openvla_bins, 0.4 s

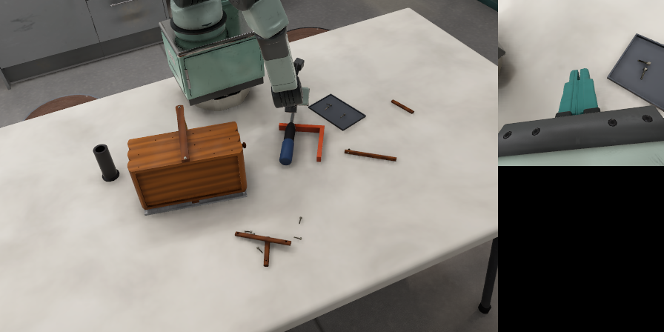R 138 -203 1431, 18 -7 98, 98 8 -18, 2. Camera 920, -8 -71 -70

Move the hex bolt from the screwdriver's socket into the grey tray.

128 127 129 128 128 128 1
